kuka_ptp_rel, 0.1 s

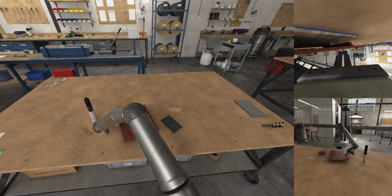R joints -24 63 27 81 -105 81 -46, 668 282 817, 77 -53 -35, 56 83 0, 6. Torso joints 430. Base. Camera 18 142 1456, 80 -7 -60, -9 -100 0

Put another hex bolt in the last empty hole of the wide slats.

PTP_REL {A1 0.01, A2 -0.14, A3 0.02, A4 0.07, A5 0.06, A6 0.01, A7 -0.07}
GRIP(0.4)
